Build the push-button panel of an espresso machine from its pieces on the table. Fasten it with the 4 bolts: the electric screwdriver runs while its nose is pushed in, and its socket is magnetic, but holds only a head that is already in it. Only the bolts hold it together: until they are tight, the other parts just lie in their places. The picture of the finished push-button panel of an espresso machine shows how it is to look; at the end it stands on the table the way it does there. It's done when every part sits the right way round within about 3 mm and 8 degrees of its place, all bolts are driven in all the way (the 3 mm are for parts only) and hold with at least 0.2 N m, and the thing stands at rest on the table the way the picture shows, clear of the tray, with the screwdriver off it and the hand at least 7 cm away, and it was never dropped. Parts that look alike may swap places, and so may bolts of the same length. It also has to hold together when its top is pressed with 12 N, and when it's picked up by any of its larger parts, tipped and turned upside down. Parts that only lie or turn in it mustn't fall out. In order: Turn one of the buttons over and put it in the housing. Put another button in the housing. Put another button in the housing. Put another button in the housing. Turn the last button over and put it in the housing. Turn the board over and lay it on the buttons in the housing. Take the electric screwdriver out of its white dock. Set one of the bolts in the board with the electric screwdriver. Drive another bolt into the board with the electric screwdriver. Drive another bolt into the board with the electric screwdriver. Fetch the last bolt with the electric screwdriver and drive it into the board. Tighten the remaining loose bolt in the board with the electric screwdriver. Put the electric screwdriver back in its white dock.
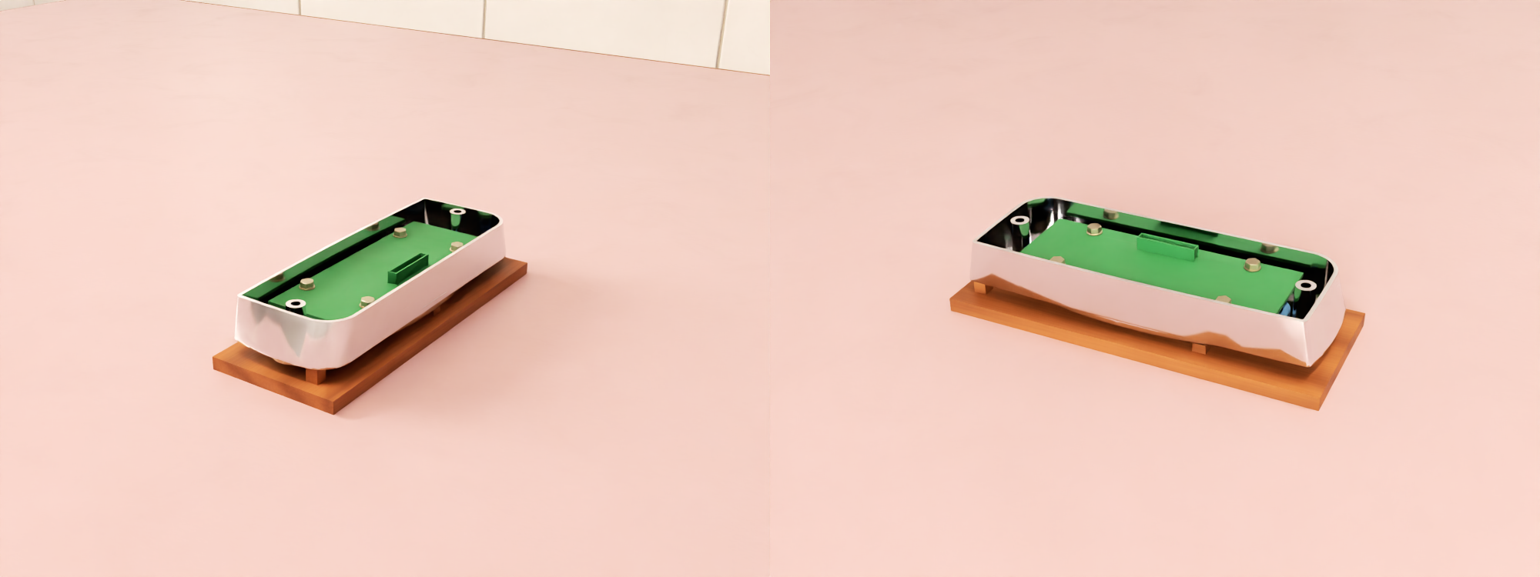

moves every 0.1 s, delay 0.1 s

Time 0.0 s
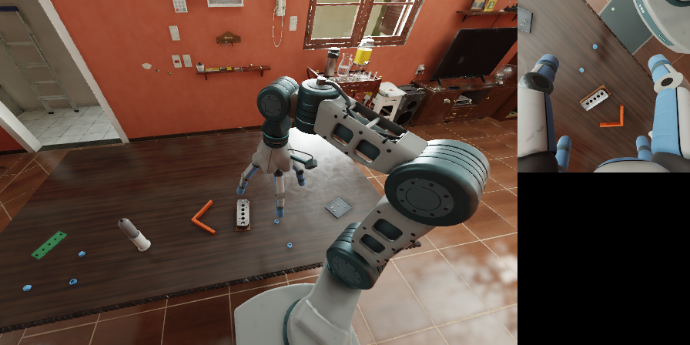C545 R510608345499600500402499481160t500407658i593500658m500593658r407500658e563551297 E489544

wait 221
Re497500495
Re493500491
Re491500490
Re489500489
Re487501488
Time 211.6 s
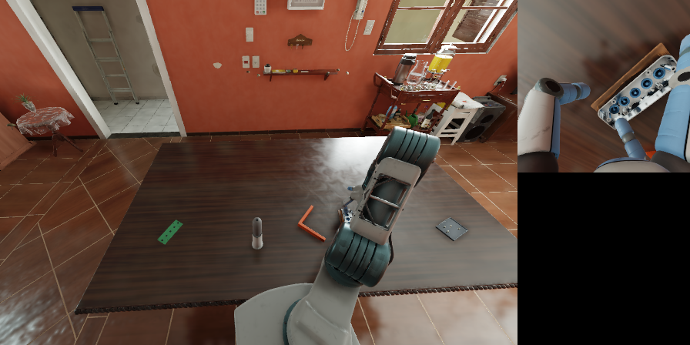C545 R613688379501600501400501508069t500455658i624500638m500543658r376500638e585570338 E489544

R485488497
R492494499
hold
hold
hold
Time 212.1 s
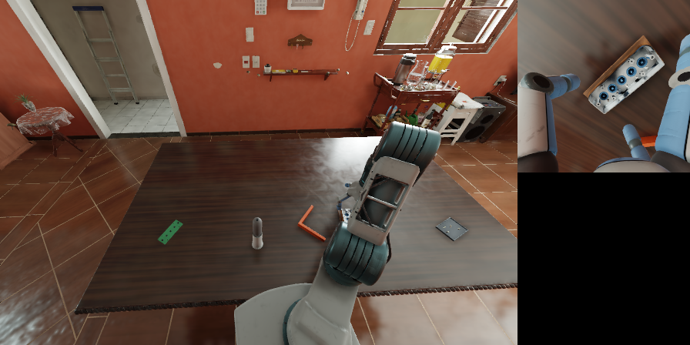C545 R608682378501600501400501508097t500442658i624500638m500558658r376500638e580565335 E489544

hold
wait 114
R498500500
R488500501500501500500
R475500503
R460500505500502500500
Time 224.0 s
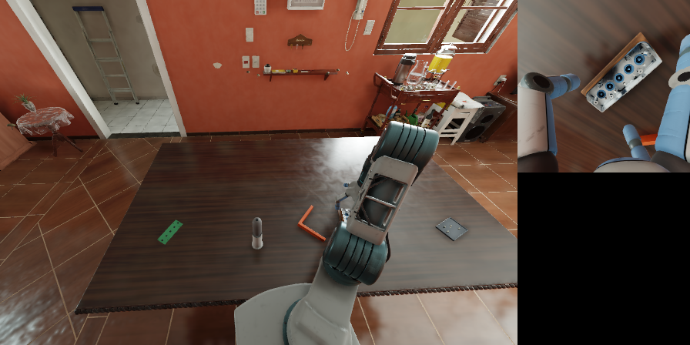C545 R604682379500600501400500509098t500442658i624500638m500558658r376500638e579565336 E489544

R450501506500503500500
R446501508500503500500
R446501509499503500500
R446500509
R446500508500502501500
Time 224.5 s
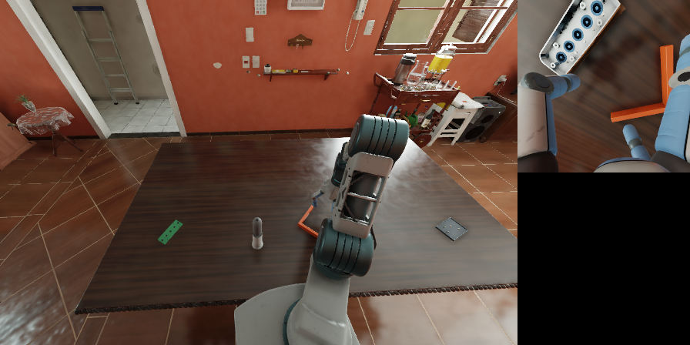C545 R575683383501600501401501514098t500442658i624500638m500558658r376500638e561562339 E489544

R446499506500503501500
R445499506500503500500
R444500507500503500500
R445501508500503500500
R445502508500503501500
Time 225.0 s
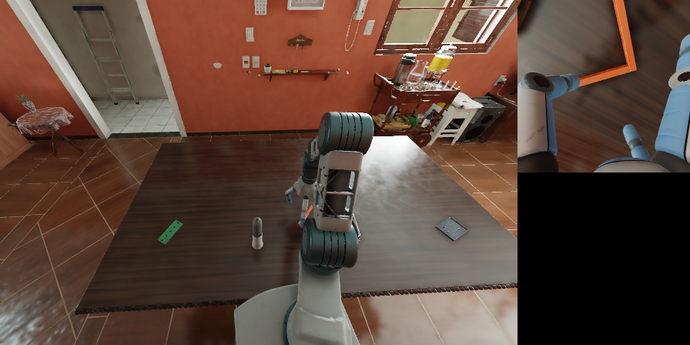C545 R546683387500600501402500520098t500442658i624500638m500558658r376500638e544561342 E489544

R443502507500502501500
R444500507500502500500
R446498506500503500500
R446498505500503500500
R444499503500502501500
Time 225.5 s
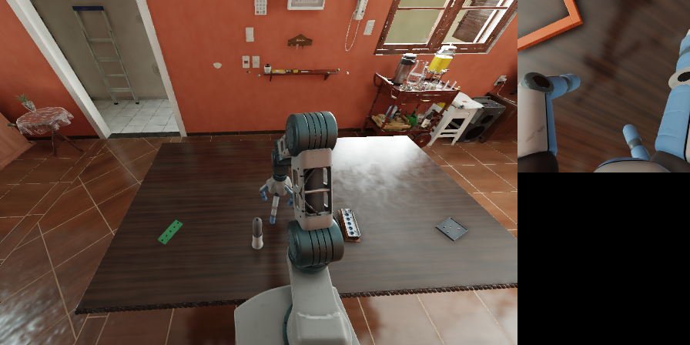C545 R520683390500600501403500525098t500442658i624500638m500558658r376500638e529562344 E489544

R444500500500502501500
R446500497500503500500
R446500496500503500500
R445499494501503500500
R445500490500503500500
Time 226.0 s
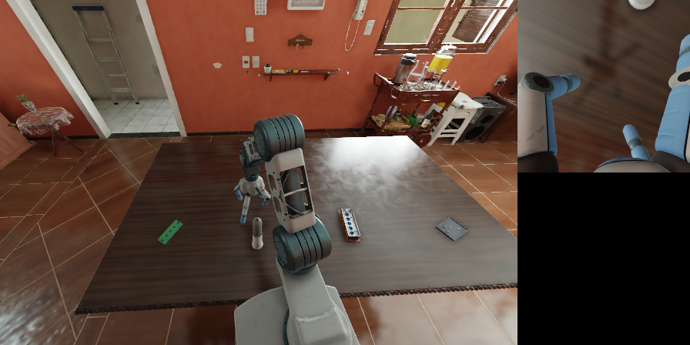C545 R487683388500600501405500530098t500442658i624500638m500558658r376500638e508565343 E489544

R444500486500503501500
R444499484500502501500
R444498483500502500500
R445498482500503500500
R447500481500503500500
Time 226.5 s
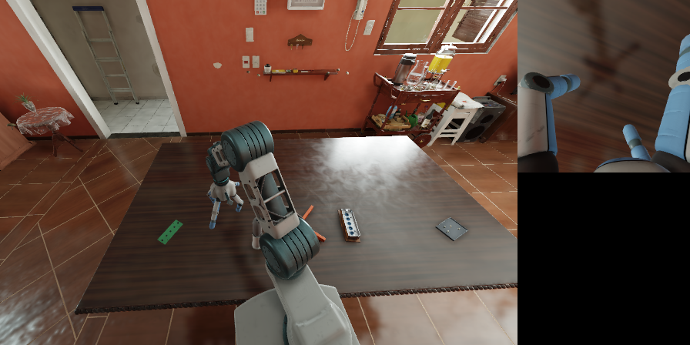C545 R461682381500600500406500535098t500442658i624500638m500558658r376500638e494567340 E489544

R449499483501502501500
R450499485500502501500
R450499485500503501500
R450500483500503500500
R449500482500503500500
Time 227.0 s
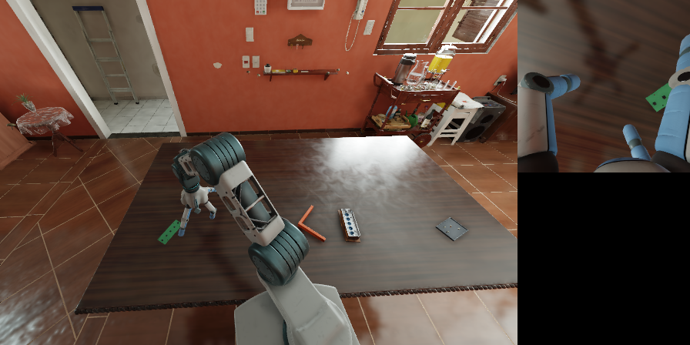C545 R433682372499600500408499540098t500442658i624500638m500558658r376500638e478572334 E489544

R448501483
R449504485500502501500
R452507485500503501500
R462509487
R473509490501501501500
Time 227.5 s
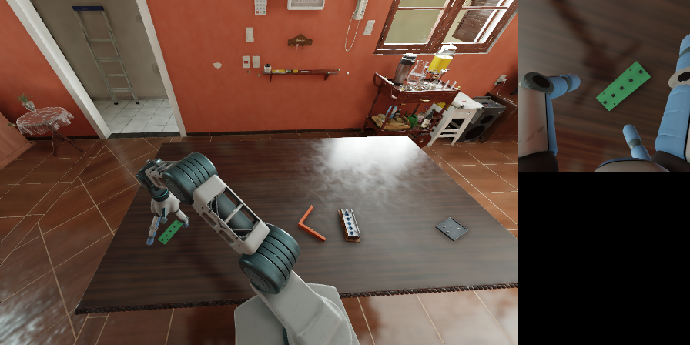C545 R407684363500600500410500544098t500442658i624500638m500558658r376500638e461583329 E489544

R486506496501501501500
R495502498
hold
hold
hold
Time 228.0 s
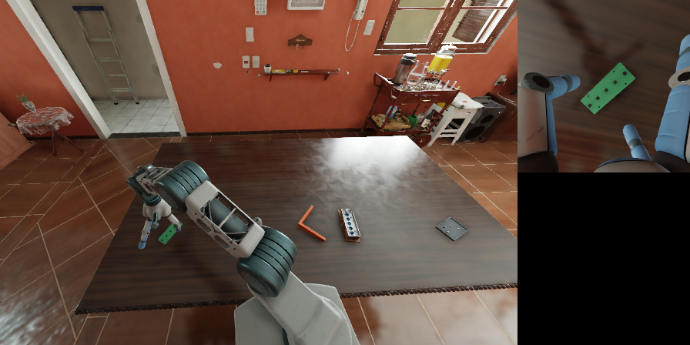C545 R402686361499600501411499545098t500442658i624500638m500558658r376500638e456587327 E489544

hold
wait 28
R500500501500502500500
R499501501500510500500
R498502501500519500500
R498503499500529500500
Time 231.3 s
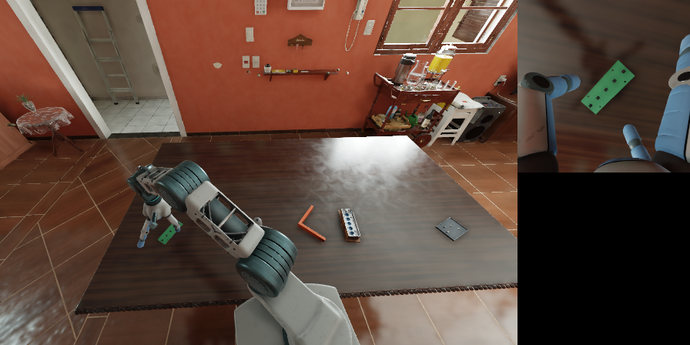C545 R401686362499600501416499554098t500442658i624500638m500558658r376500638e456588327 E489544

R498503498500535500500
R498504499500538500500
R497505499500539500500
R497506499500540500500
R497506499500539500500
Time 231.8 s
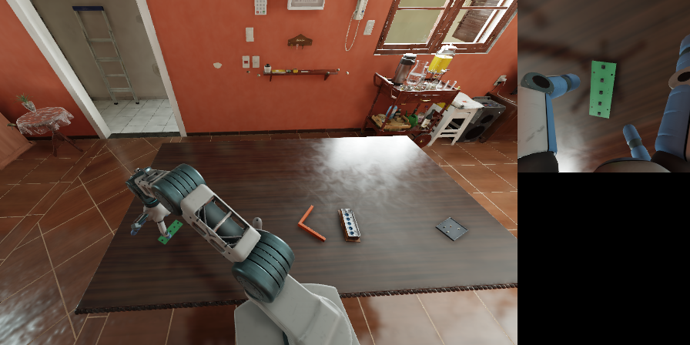C545 R400689361500600501467499594098t500442658i624500638m500558658r376500638e454589326 E489544

R497507499500539500500
R497509499500538500500
R497511500500536501500
R497514500500531501500
R498516501500518500500
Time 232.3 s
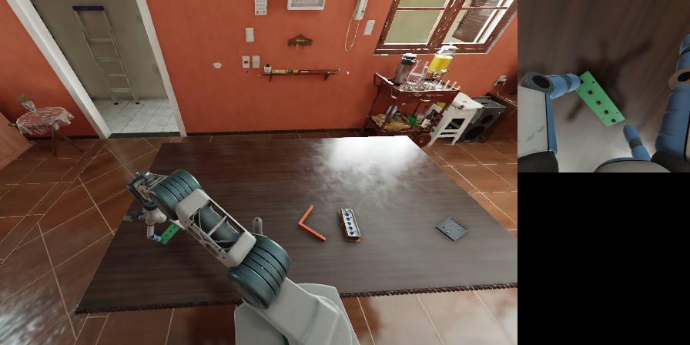C545 R399693361499600500535500594098t500442658i624500638m500558658r376500638e451593325 E489544

R498514501500507500500t500505500m500495500
R499508501
Rt500505500
Rt500505500m500495500
Rt500505500
